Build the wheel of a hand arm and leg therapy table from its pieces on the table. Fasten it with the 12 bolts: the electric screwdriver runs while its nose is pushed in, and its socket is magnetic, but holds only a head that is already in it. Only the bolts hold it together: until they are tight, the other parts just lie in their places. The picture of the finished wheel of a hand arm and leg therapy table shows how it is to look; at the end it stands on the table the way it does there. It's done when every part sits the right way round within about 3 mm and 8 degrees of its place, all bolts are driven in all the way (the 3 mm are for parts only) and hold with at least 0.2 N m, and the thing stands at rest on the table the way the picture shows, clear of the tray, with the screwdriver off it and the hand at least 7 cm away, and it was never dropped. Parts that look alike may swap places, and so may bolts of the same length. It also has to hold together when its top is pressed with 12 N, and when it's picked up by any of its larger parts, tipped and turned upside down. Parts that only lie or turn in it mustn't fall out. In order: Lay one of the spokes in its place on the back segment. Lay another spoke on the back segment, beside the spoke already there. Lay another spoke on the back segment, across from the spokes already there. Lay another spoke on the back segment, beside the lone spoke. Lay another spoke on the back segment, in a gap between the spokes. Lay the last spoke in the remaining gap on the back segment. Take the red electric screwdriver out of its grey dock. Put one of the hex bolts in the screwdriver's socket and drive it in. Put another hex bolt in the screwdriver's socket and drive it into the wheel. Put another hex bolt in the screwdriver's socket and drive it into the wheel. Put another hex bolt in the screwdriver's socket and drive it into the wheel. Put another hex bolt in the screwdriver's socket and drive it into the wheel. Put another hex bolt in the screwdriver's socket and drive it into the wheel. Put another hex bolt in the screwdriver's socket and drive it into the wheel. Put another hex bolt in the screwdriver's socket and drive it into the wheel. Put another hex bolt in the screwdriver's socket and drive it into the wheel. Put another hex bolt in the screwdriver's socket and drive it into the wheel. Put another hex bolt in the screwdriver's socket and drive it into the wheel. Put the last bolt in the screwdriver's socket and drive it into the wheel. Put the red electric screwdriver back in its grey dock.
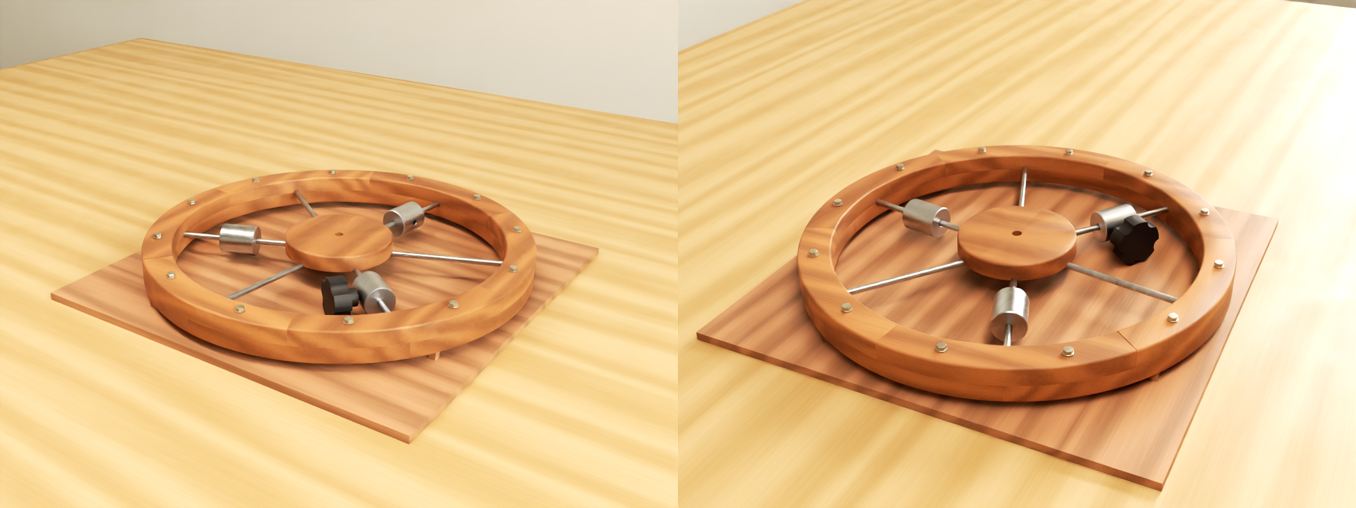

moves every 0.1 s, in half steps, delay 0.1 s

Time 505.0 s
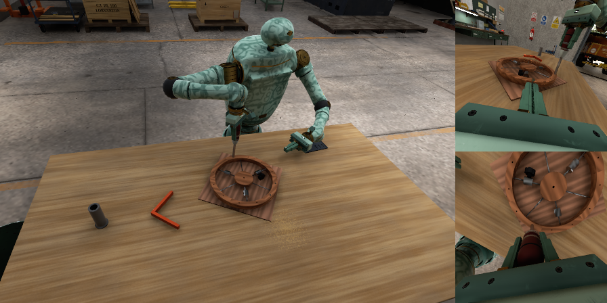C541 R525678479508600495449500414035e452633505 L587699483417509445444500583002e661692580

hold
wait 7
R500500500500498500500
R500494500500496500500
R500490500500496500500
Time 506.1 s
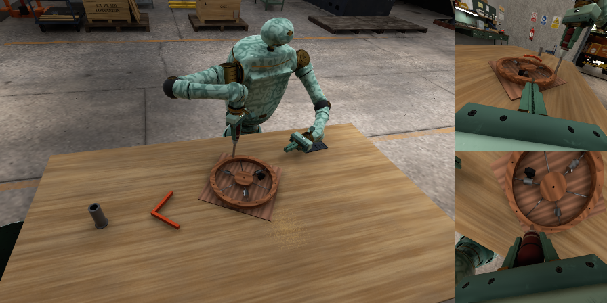C541 R525677478508600496450500413035e453633505 L587699483417509445444500583002e661692580

R500486500499496498500
hold
R499492503
hold
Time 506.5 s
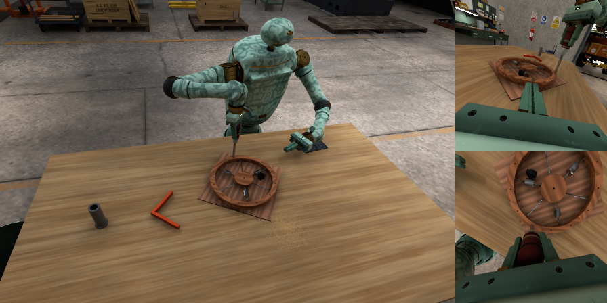C541 R525675478509599495452500412035e452633505 L587699483417509445444500583002e661692580

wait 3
R501496502
R503488501
R509476500
R522468501500504500500
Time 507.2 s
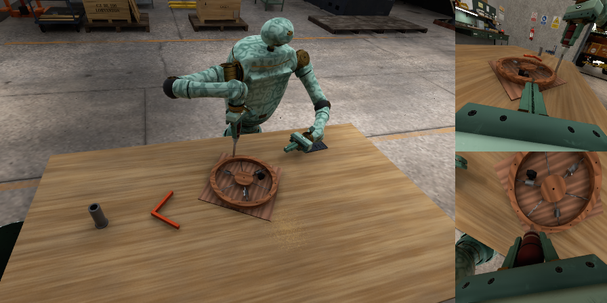C541 R525674478509599495452500412035e453633505 L587699483417509445444500583002e661692580

R538464500501512502500e532470468
R563462504500520500500 L501500502e500500500
R583466508498528501500e567458445
R595472510500532500500 Le504504498
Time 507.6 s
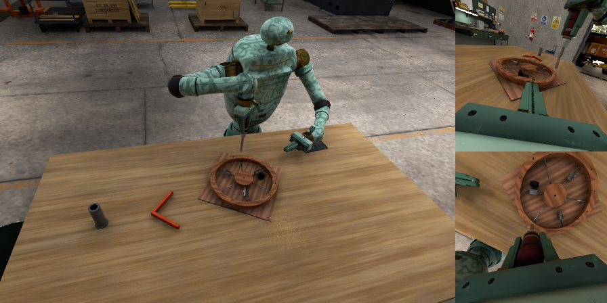C541 R538666479507600494440500420035e464625494 L587699483417509445444500583002e660691581

R599472510499534498500e589462449
R598478508499536498500 Le504504498
R595476505499536498500e597468462
R595478505500536500500
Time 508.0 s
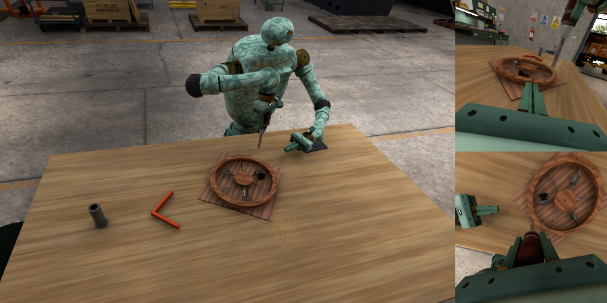C541 R559661481506600492421500439035e485618484 L587699483417509445444500583002e661692580

R595474505499536498500
R590480505499532498500
R586488505499528498500
R570498503499518498500
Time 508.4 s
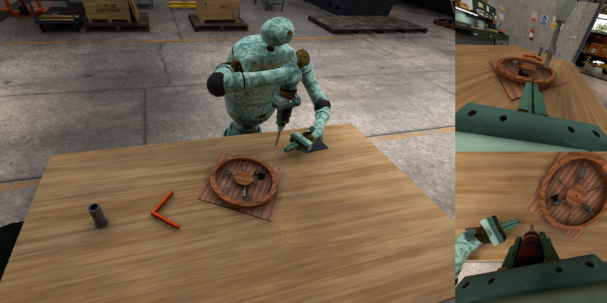C541 R577657482504600491409500458035e501614481 L587699483417509445444500583002e661692580

R552504503499512498500
R532506503
R519506502
hold
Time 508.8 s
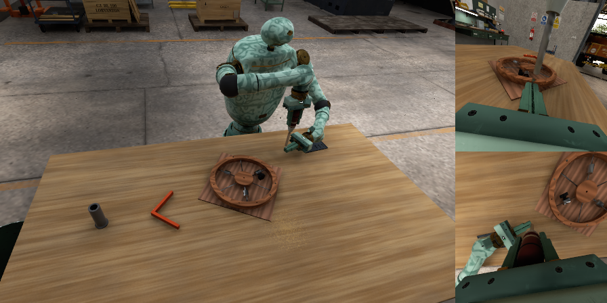C541 R588659482504600491406500465035e514614480 L588699483417509445444500583002e661692580

R501498502
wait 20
R501498502
R501502502
R498506501
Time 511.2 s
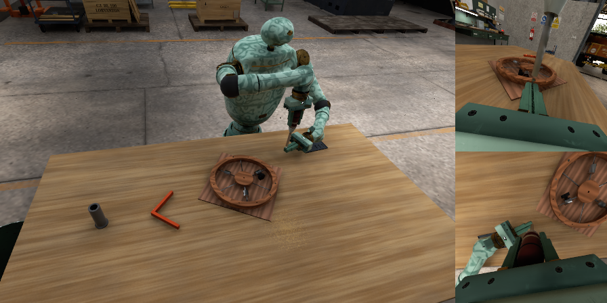C541 R588659483504600491406500465035e515614480 L588699483417509445444500583002e661692580

R498506501
R499504503
R501502502
R501500502500494500500
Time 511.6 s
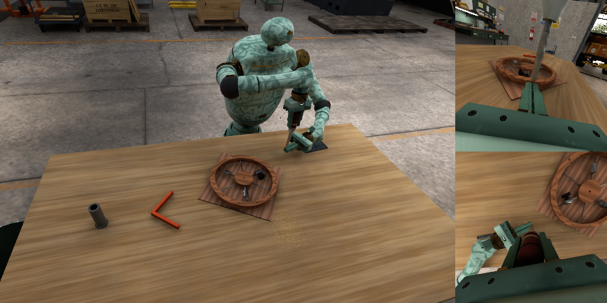C541 R588661483504600491406500465035e515616480 L588699483417509445444500583002e661692580

R501500502500482500500
R501498502500474500500
R501498502500474500500
R501498502500472500500
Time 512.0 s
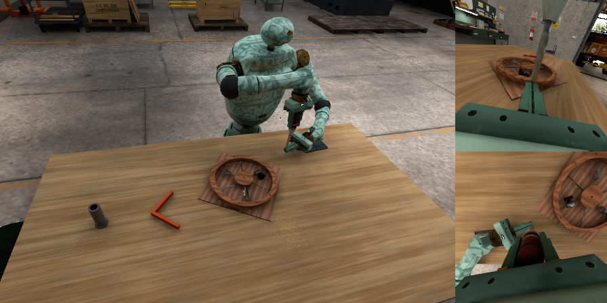C541 R589661483505600492412500452035e514615480 L588699483417509445444500583002e661692580

R499498503500472500500
R499498503500472500500
R498498501500472500500
R496498500500472500500
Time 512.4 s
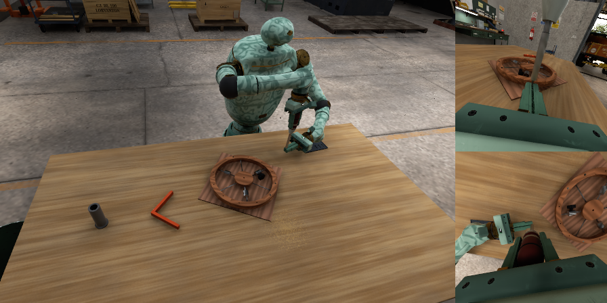C541 R589661483506600493424500435035e513615480 L587699483417509445444500583002e661691580

R496498500500472500500
R498498501498472501500
R502498504498472501500 L501498502
R502498504498472501500
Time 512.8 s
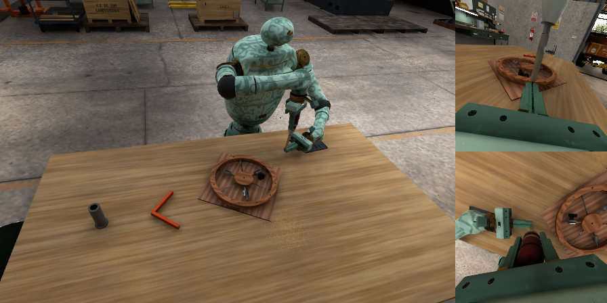C541 R588662483509599495438501422035e512616480 L587699483417509445444500583001e661691580

R501498502498472501500
R501498502498472501500
R499498503500472500500
R499498503500472500500
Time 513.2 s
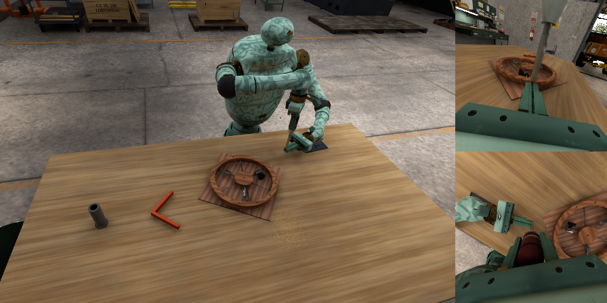C541 R589662483509599496456500410035e512615480 L588699483417509445444500583002e661691580

R499498503500472500500
R501498502500472500500
R500498500500472500500
R499498503498472501500
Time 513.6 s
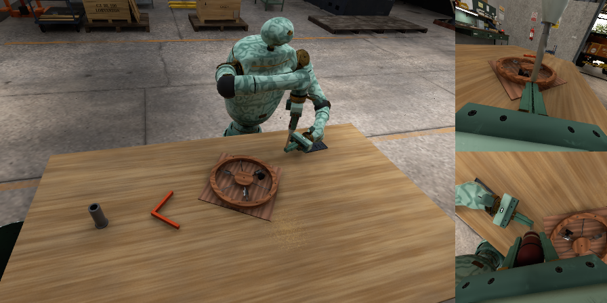C541 R589662483510599498476501403035e511615480 L588699483417509445444500583001e661691580

R499498503498472501500
R499498503500472500500
R500498500500472500500
R498498501500474500500
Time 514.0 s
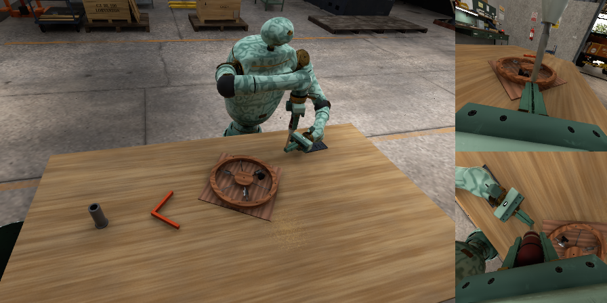C541 R589662483510599501501501400035e511614480 L588699483417509445444500583002e661691580

R499498503498478501500
R499500503498486501500
hold
R500498500500498500500
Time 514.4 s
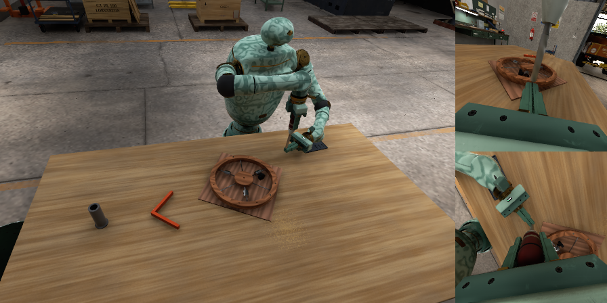C541 R589662484510599502514501401035e511614480 L588699483417509445444500583001e661691580

hold
hold
hold
hold
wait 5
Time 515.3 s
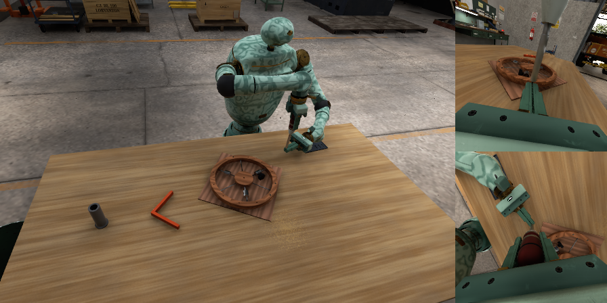C541 R589662483510599502515501401035e511614480 L588699483417509445444500583001e661691580

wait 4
L499500503500500500514
L499500503500500500509
hold
L500498500
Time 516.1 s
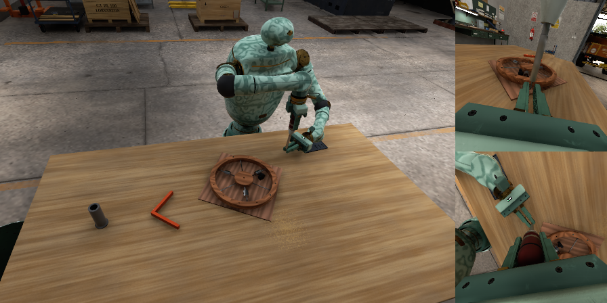C541 R589662483510599502515501401035e511614480 L587699483417509445444500583010e661691580

R496496502 L503498503
L509496509499500498500
R486494502500504500500 L518498516496502491500
R465494501500508500500 L531502519493506479500
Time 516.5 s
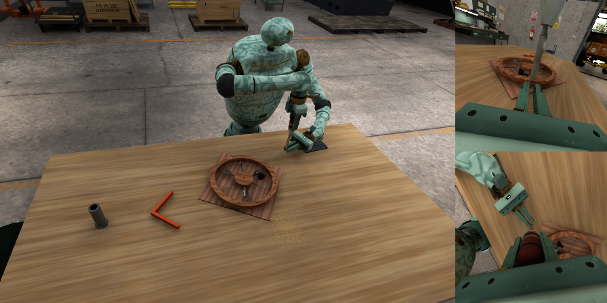C541 R588662483510599502515501401035e511614480 L589699485417510445444501583010e662691581

R442496498500516500500 L537506523491508465500
R421500496500530500500 L542508525487510453500
R408506496500542500500 L545508526484514446500
R402512496501550502500 L543510527485518443500
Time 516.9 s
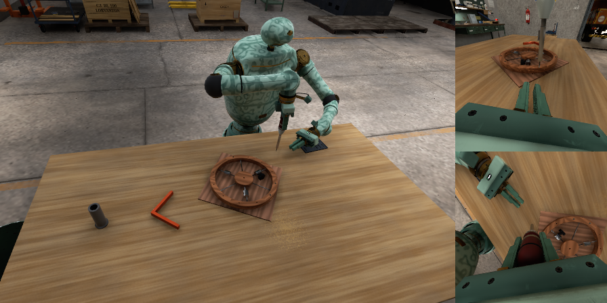C541 R572663482511599499493500400035e494617482 L599701490420533449456527586010e675679583

R399516495501554502500 L543510527487520442500
R403516494501552502500 L545510526488524444500
R409516493501544502500 L547508527489526446500
R426516496501530502500 L547508527491528447500
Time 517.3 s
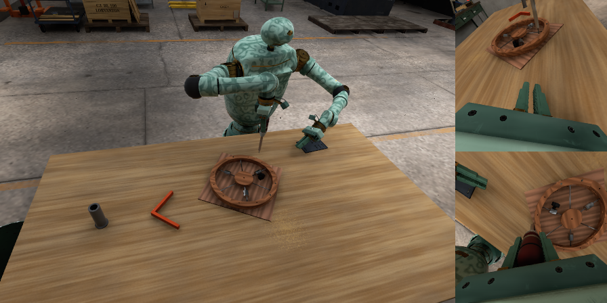C541 R551666480510599496457500410035e474622488 L608703496432559457487548587010e682664582

R443514500501520502500 L550508528493532446500
R464510499 L547508527497536449500
R481506498 L549508526497538451500
L549508526499540450500
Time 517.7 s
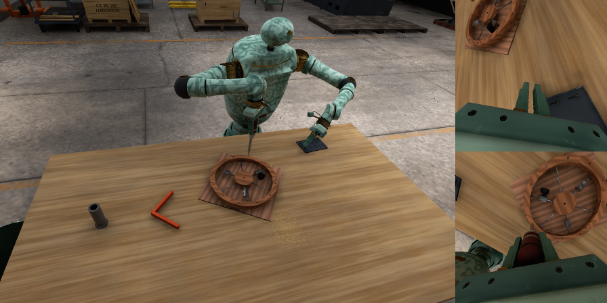C541 R542669480509600496449501414035e467625492 L619705502450581469528549582010e685651579

L547506527503542453500
R501498502 L549502526505544454500
L549502526509544456500
L550504528512546459500
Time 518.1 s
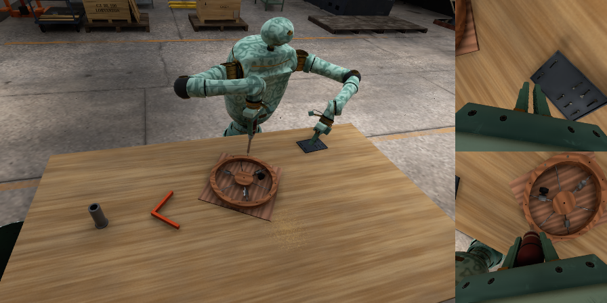C541 R542670480508600496449500414035e467625492 L630706507473595484567531568010e684640575

L546506529514546463500
L543508527513542466500
L536516521511534471500
L522526514509522481500
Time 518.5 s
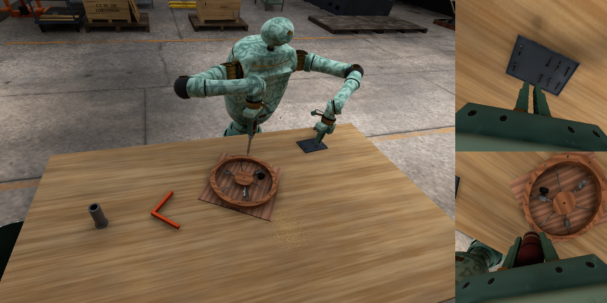C541 R542670480508600496449500414035e467625492 L639708512493600496587508548010e683633572

L510530508506514489500
L502526505
L500516504
L499506503
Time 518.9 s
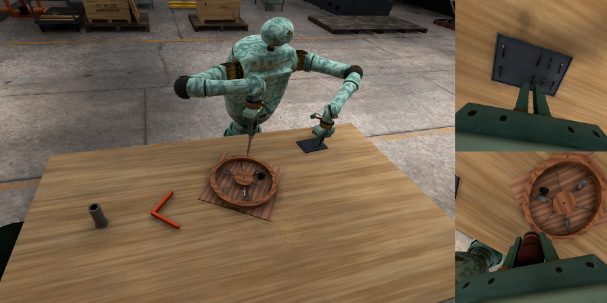C541 R542670480508600496449500414035e467625492 L642714514500600500592500540010e681633569

hold
hold
L498500501
hold
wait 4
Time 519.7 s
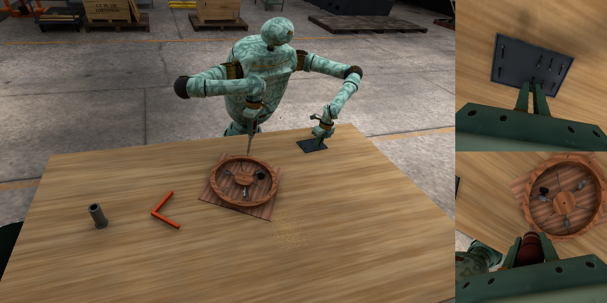C541 R542670480508600496449500414035e467625492 L642714514500600500592500540010e680634569

hold
hold
hold
hold
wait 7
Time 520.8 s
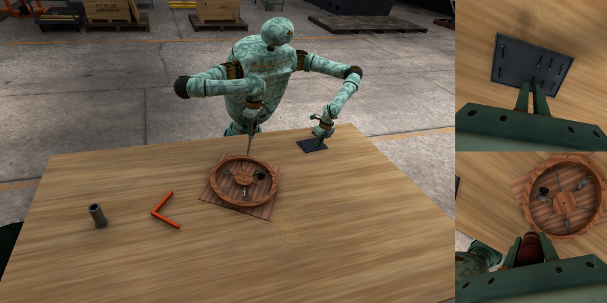C541 R542670480508600496449500414035e467625492 L642714514500600500592500540010e680634569

hold
hold
hold
hold
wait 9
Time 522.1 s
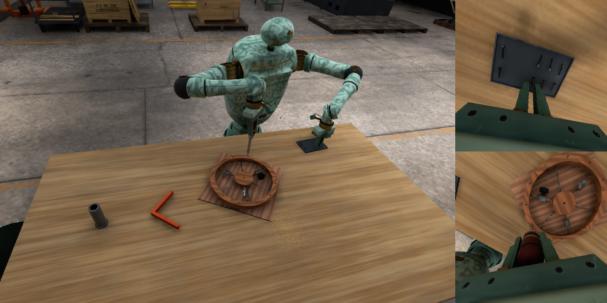C541 R542670480508600496449500414035e467625492 L642714514500600500592500540010e680634569

hold
hold
hold
hold
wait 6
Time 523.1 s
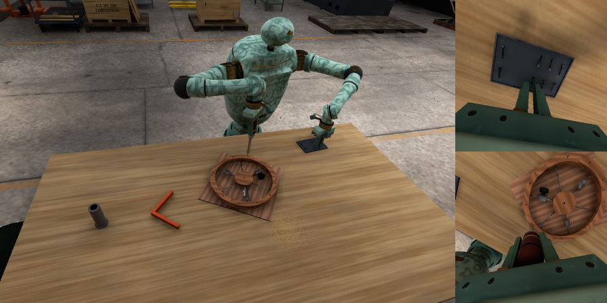C541 R542670480508600496449500414035e467625492 L642714514500600500592500540010e680634569

hold
hold
hold
hold
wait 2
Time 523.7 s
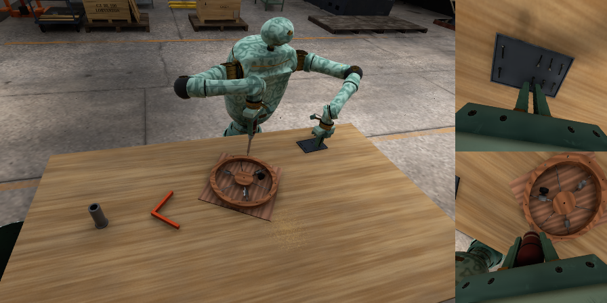C541 R542670480508600496449500414035e467625492 L642714514500600500592500540010e680634569

hold
hold
hold
hold
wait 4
